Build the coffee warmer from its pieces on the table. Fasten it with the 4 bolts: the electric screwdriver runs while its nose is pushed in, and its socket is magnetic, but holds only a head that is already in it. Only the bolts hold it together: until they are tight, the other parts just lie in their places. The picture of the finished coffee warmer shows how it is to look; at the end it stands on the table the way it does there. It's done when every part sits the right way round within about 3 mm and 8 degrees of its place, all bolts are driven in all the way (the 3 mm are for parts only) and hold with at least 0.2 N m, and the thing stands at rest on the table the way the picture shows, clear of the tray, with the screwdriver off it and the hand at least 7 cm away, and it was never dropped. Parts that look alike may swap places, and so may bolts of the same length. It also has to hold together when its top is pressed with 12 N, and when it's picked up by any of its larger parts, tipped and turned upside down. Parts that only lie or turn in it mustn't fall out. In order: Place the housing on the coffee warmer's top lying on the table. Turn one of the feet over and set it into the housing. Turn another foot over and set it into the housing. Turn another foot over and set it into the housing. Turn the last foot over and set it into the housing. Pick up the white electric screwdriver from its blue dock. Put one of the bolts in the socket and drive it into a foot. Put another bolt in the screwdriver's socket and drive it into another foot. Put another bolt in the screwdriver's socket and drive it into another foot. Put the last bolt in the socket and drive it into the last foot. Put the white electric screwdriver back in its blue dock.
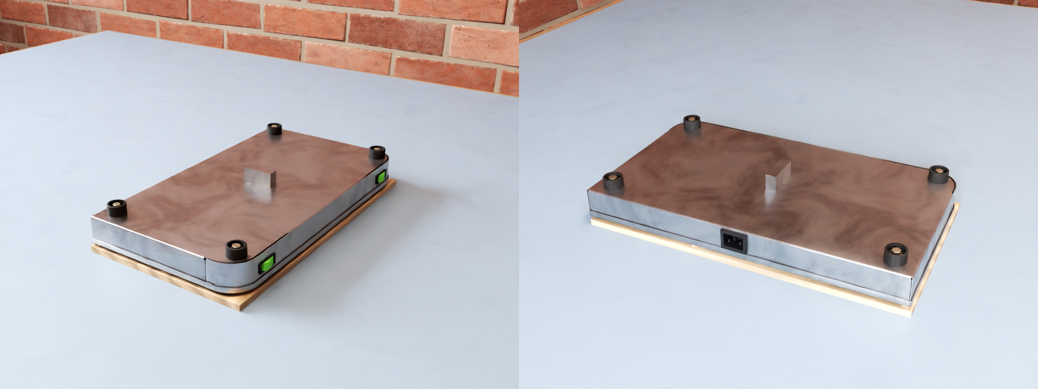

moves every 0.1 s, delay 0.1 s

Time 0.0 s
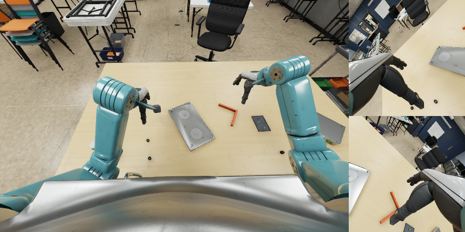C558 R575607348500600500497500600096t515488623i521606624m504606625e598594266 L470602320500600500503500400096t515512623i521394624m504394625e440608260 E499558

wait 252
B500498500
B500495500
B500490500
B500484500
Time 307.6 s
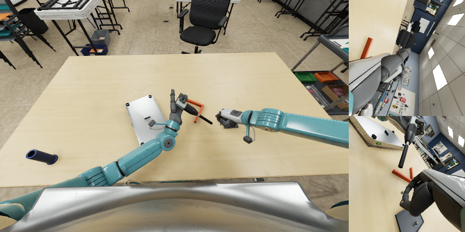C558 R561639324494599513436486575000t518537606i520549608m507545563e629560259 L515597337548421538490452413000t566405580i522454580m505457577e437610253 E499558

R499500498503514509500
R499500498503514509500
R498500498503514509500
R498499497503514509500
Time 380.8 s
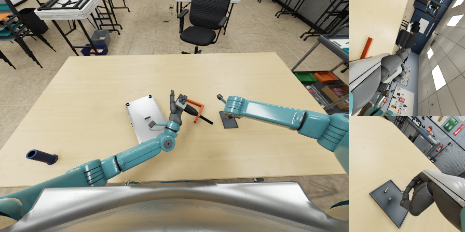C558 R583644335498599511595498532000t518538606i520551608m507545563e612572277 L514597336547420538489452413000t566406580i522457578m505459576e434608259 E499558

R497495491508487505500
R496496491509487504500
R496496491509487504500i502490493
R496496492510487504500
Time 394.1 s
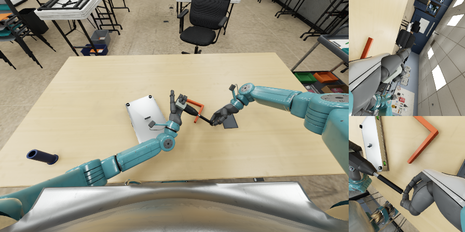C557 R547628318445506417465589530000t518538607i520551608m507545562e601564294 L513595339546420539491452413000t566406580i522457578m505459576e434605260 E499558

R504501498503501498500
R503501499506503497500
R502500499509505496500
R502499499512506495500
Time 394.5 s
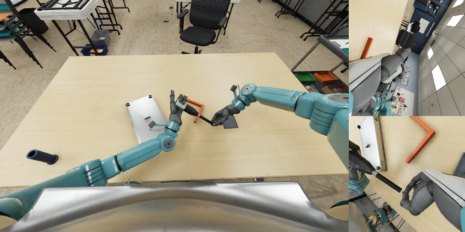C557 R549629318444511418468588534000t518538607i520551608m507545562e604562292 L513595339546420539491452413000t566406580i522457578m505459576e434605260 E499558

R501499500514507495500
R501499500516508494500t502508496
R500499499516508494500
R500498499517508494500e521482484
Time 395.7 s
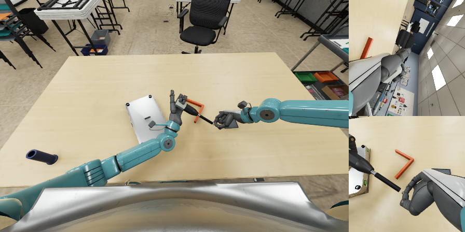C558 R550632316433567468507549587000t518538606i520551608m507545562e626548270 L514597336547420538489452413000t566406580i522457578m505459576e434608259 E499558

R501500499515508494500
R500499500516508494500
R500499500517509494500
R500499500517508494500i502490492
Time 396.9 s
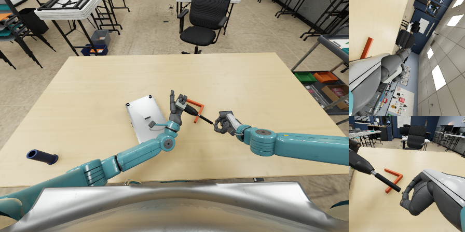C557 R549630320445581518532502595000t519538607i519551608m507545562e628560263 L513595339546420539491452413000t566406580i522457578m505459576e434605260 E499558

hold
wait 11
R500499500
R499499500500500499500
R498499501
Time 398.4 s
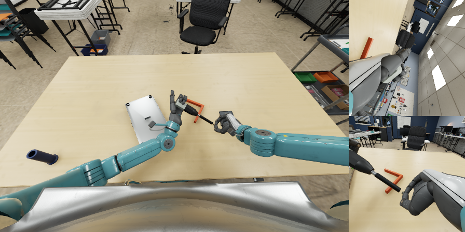C557 R549630320445581518532501595000t519538607i519551608m507545562e628560262 L513595339546420539491452413000t566406580i522457578m505459576e434605260 E499558

R497499501499500499500
R498498501
R498498501500499499500
hold
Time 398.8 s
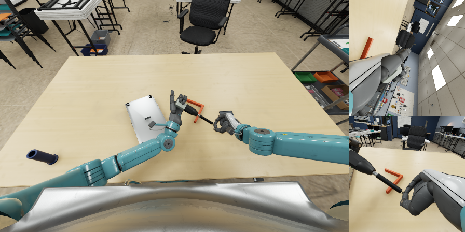C557 R548629321446582518532501595000t519538607i519551608m507545562e628560263 L513595339546420539491452413000t566406580i522457578m505459576e434605260 E499558

R499500500
R499500500
R498499500t501508496
R498499500499500500500
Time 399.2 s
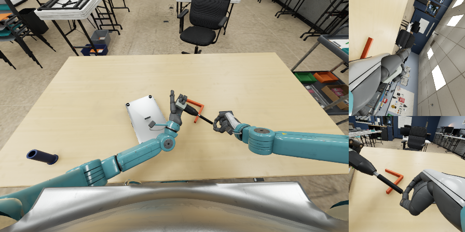C557 R548629321446583517532501595000t519538607i519551608m507545562e627560264 L513595339546420539491452413000t566406580i522457578m505459576e434605260 E499558

R499499501498499501500
R499500501495498502500
R499500501493497502500
R499499501492496502500
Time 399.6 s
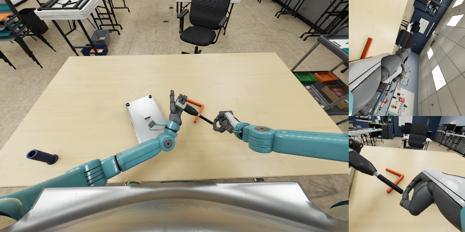C557 R548629321445582514531505595000t519538607i519551608m507545562e628559264 L513594339546420539491452413000t567406580i522457578m505459576e434605260 E499558

R500499502492495503500
R500499502491495504500
R500500501491496504500
R499500501491496503500
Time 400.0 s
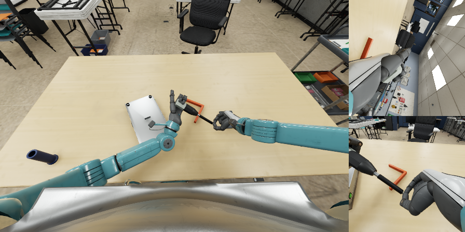C557 R547629321441581500524517596000t519538607i519551607m507545562e628556266 L513594339546420539491452413000t567406580i522457578m505459576e434605260 E499558

R499500501491495503500t500508496e499489510
R499499501491495503500
R500501500491496503500t500509495i501493496
R501501500491496503500t500509495
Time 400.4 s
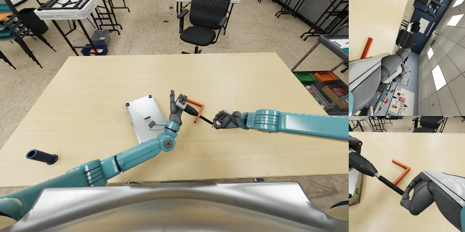C557 R547628321438577486517530594000t519540606i520549606m507545562e628551269 L513594339546421539491452413000t566406580i522457578m505459576e434605260 E499558

R500501500491495503500 L500499500499499499500
R499501501492495503500t500509495
R499501500491496503500i500493495
R500500500491496503500 Lm500499494
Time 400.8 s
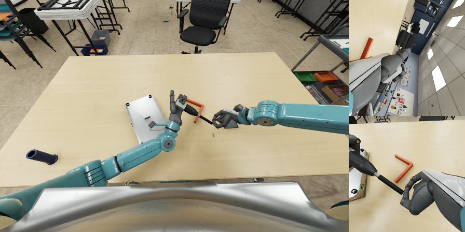C558 R548632317436572474511543590000t519540606i521549607m507545562e626551268 L514597336546420539490451413000t567406580i522457578m505459576e434608258 E499558

R500500500491496503500
R500500501491495503500
R499501500491495503500
R499501500491496503500
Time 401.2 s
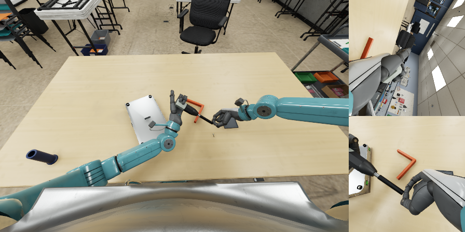C558 R548632317435565461503554584000t518541606i521549607m507545562e624549272 L514597336546420539490451413000t566406580i522457578m505459576e434608258 E499558

R499501500491496503500
R500500501491495503500
R500500501491495503500
R499500501492496503500
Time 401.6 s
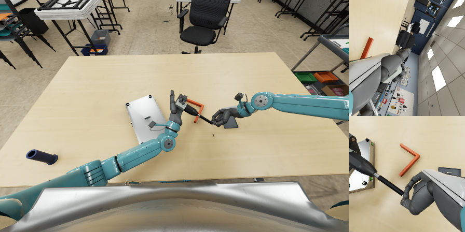C558 R548632317435556449495565576000t518541606i521549607m507545562e622552275 L514597336546420539490451413000t566406580i522457578m505460576e434608258 E499558

R500501500492496503500t501509495i501491494
R500501500491496504500t500508495i500493495m500500501e491505510
R500500500491496504500t500506497i500495497
R499500500491495503500t500507496m500499502
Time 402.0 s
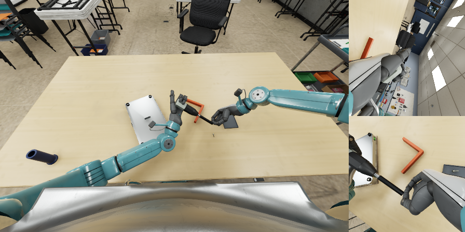C558 R548631317436545438487573567000t518541606i520549607m507545562e619555279 L514597336546420539490451413000t566406580i522457578m505460576e434608258 E499558

R499500500491495503500i500494496
R499501500492496503500
R499501500492496503500
R499501500491495503500
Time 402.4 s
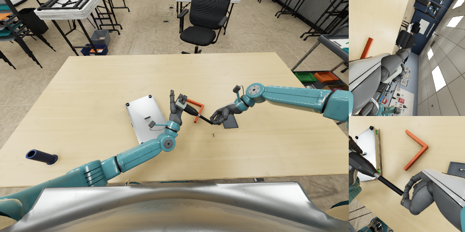C558 R548631316438534429480580556000t518541606i522549607m507544564e614557283 L514597336546420539490451413000t567406580i522457578m505460576e434608258 E499558

R499500501491495503500
R498500501491496503500i498495497
R498500500491496503500
R499500500492496503500i498496497
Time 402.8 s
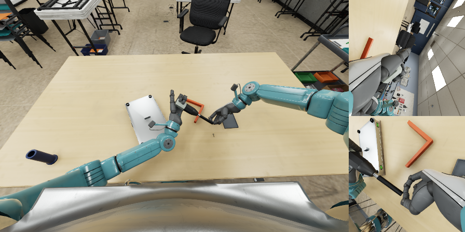C558 R548631316442521422472586543000t518541606i523548607m507544564e608562287 L514597336546420539489451413000t567406580i522457578m505460576e434608258 E499558

R499499501493496503500t500506497i497497498
R498499501494496502500m500500501
R499500500496497501500t502507496i500495496
Rt502506496i501495496
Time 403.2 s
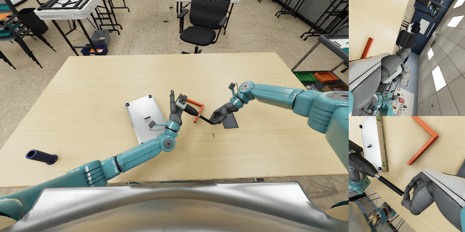C558 R547630316446510417466588532000t516541606i519549608m507544564e601565290 L514597336546421539489451413000t567406580i522457578m505460576e434608258 E499558

hold
Rt502507496i501494496
Rt503508495i502493495m500500499
Ri501493495
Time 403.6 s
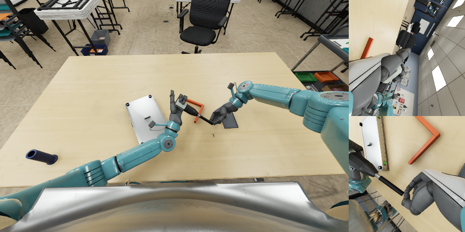C558 R547630316446508416466589531000t516541606i520550607m507544565e600566291 L514597336546421539490451413000t567406580i522457578m505460576e434608258 E499558

Rt502508496
hold
hold
Rt502507496i500494496
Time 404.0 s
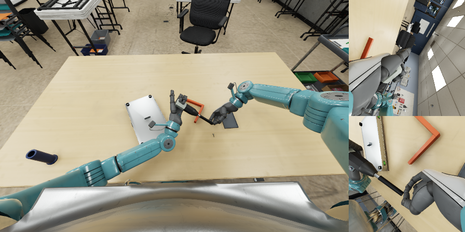C558 R548630316446509416466589531000t517542606i521550607m507544564e600566291 L514597336546421539490451413000t567406580i522457578m505460576e434608258 E499558

R500500500t502505496i500495496m500500501
R501500501t501499498i499501498m499499505
R504501502t501493500i498508500m499499509
R508502503t501492501i498511501m499499509
R510502502499500500500i498509501m500500506
R509502502i499505501
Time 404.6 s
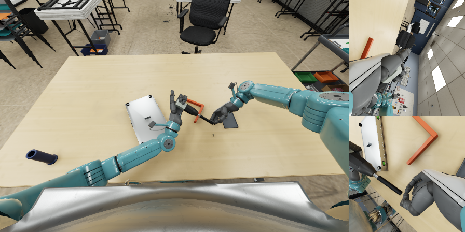C558 R549631317446509416466589531000t518537606i519556607m506543572e600567291 L514597336546420539490451413000t566406580i522457578m505460576e434608258 E499558

R506502501
hold
R501500500
hold
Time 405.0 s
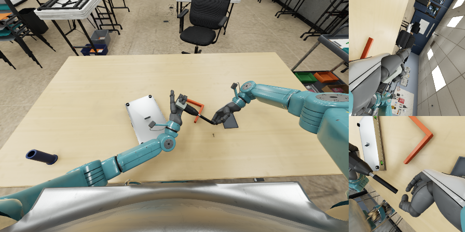C558 R552632317446508416466589530003t518534607i518561608m506543574e599567291 L514597336546420539490451413000t566406580i522457578m505460576e434608258 E499558

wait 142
R500500500501500500500 L499499501
R501500499502501499500 L497498504
R503500498504503497500 L492498508
R507500496506505495500 L485499514
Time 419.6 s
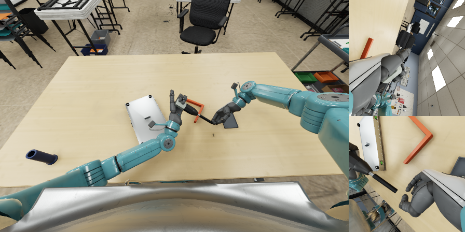C558 R552632317446509416466589532004t518534607i518561608m506543574e600567290 L514597337546420539490451413000t566406580i522457578m505460576e434608258 E499558

R509500493508506493500 L480500519500500500500
R510500491511508491500e533477481 L478500521e486490514
R511499490513509490500 L479499519
R511498490513509489500 L485499514
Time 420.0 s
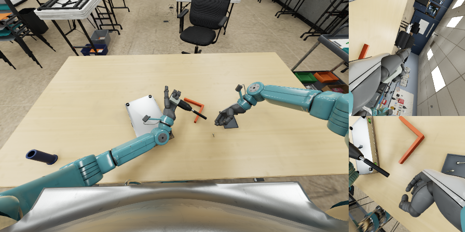C558 R555632315441524423478587544004t518534607i518561608m506543575e612560284 L506597344546420539489452413000t566406580i522457578m505460576e429606263 E499558

R511498490513509489500 L491499509
R510498490513509489500
R509498491513508489500
R507499492513507488500 L500500500
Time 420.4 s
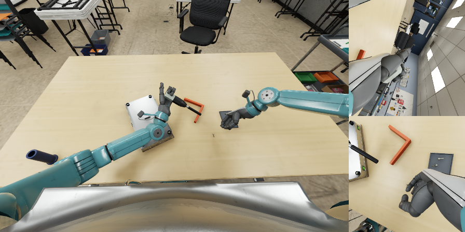C558 R560633311437548438499579562004t518534607i518561608m506543575e623551274 L501597348546420539489452413000t566406580i522457578m505460576e427604265 E499558

R505499493512506488500
R503500494511506488500
R502501495511506488500
R501502495510507487500
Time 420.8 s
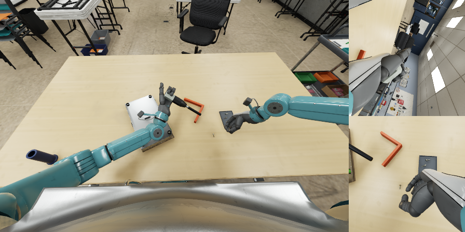C558 R562633309442568454518565574004t518534607i518561608m506543575e628546267 L501597349546420539490452413000t566406580i522457578m505460576e427604265 E499558

R500503496509508487500
R498505497508509487500
R496506498508511487500
R495506498508512486500e489508517
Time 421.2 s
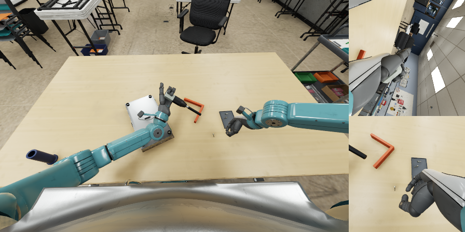C557 R562632311453583469536550579004t518534607i518561608m506543575e628543271 L500594351545420540491452413000t566406580i522457578m505460576e427601266 E499558

R494506498507513486500
R493507498506514487500
R493508498505514488500
R493508497504514488500
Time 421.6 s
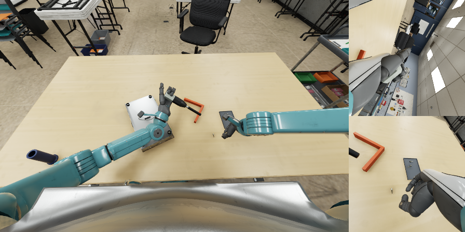C557 R560635311466593486559532574004t518534607i518561608m506543575e623548279 L500594351545420540491452413000t566406580i522457578m505460576e427601266 E499558

R492508497503515487500
R492508497502515487500e467518528
R491508497502515487500
R492508497502515487500
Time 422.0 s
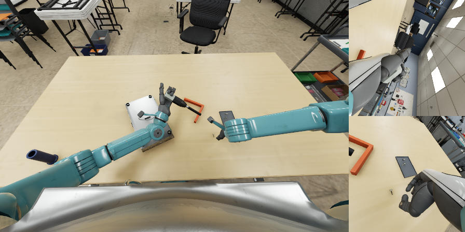C557 R557639310481598497578517561004t518534607i518561608m506543575e611555290 L500594351545420540491452413000t566406580i522457578m505460576e427601266 E499558

R492507498502514488500
R493507498501513489500
R494506498501511491500
R496504498501508493500
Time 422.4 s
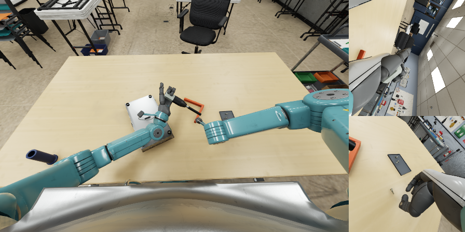C558 R556645306499600501591501542004t518534607i518561608m506543575e597567292 L501597348546420539490452413000t566406580i522457578m505460576e427604265 E499558

R498502499501504495500
R499501500500502498500
hold
R500500500
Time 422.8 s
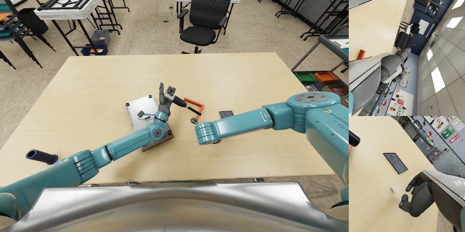C558 R555646306506600502594493535004t518534607i518561608m506543575e592570293 L501597348546420539490452413000t566406580i522457578m505460576e427604265 E499558

hold
hold
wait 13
R500502501
R500504504
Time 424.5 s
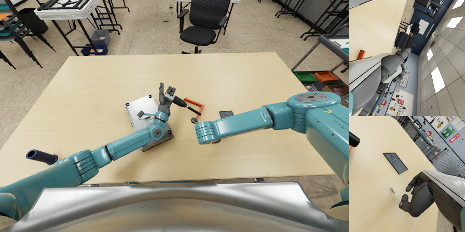C558 R555646306506600502594494534004t518534607i518561608m506543575e592570293 L501597348546420539490452413000t566406580i522457578m505460576e427604265 E499558

R500507506e496499502
R500509508
R501511509
R501512509
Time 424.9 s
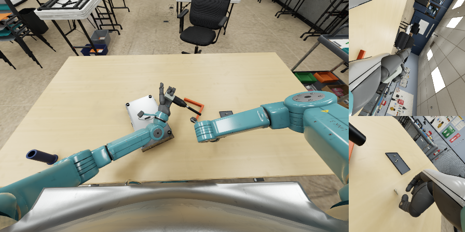C558 R555649309506600502594494534004t518534607i518561608m506543575e591570294 L501597349546420539490452413000t566406580i522457578m505460576e427604265 E499558

R501511508
R500511506
R500510503
R500508501
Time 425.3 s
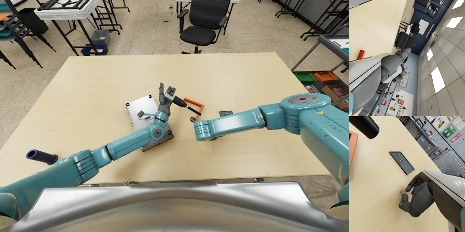C558 R555654312506600502594494534004t518534607i518561608m506543575e589572294 L501597349546420539490452413000t566406580i522457578m505460576e427604265 E499558

R500506501
R499504500
R500503500
Rt500499501
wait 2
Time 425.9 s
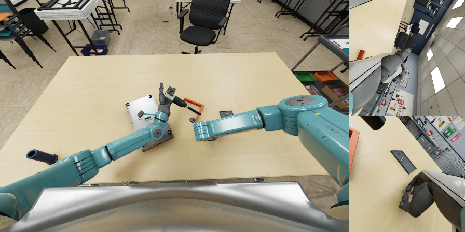C557 R554653315506600502593494536003t517534605i518561608m506543575e588570297 L500594351545420540491452413000t566406580i522457578m505460576e427601266 E499558

Ri499500500
hold
Rt500498502
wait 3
Rt501498503
hold
hold
Rt501497503
hold
hold
R500501500
R500500500t501503501i501495500
Rt500504500
R500501500i501495500
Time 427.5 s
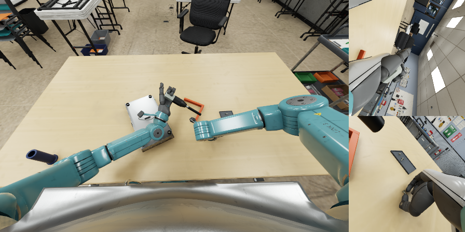C557 R554652315506600502593494536002t518535607i518559608m506543574e588570297 L500594351545420540491452413000t566406580i522457578m505460576e427601266 E499558

Ri500495500
Rt500502500i500495500
hold
Rt500502500
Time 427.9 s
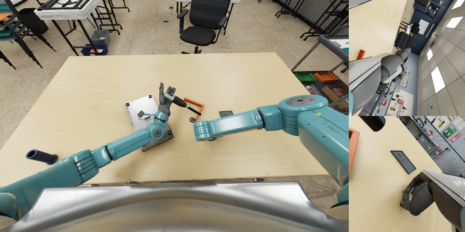C558 R555656312506600502594494534000t518538607i519553608m506543574e589573293 L501597349546420539490452413000t566406580i522457578m505460576e427604265 E499558

Rt500499499i500498499m500500499
Rt501501498i501497498m500500497
hold
Rt501504498i501496498m500500497
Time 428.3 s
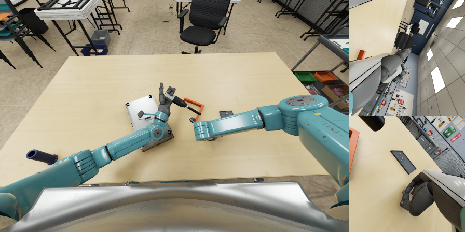C558 R555656312506600502594494534000t518537606i519552608m506543573e589573293 L501597349546420539490452413000t566406580i522457578m505460576e427604265 E499558

R500500500t500504498m500500497
Ri500496498m500500497
Rm500500497
Rm500500497
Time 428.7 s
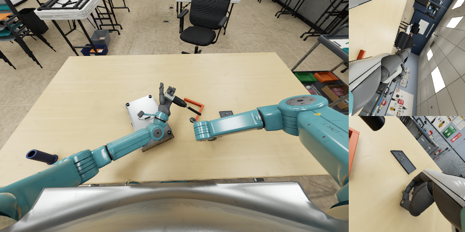C558 R555656312506600502594494534000t518538605i519552607m506543569e589573293 L501597349546420539490452413000t566406580i522457578m505460576e427604265 E499558

Rm500500497
Rm500500497
Rm500500497
hold
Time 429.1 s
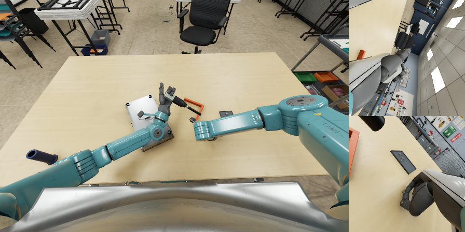C558 R555656312506600502594494534000t518538605i519552607m506543565e589573293 L501597349546420539490452413000t566406580i522457578m505460576e427604265 E499558

Rm500501498
hold
hold
Rm500501499
hold
hold
Ri501496498
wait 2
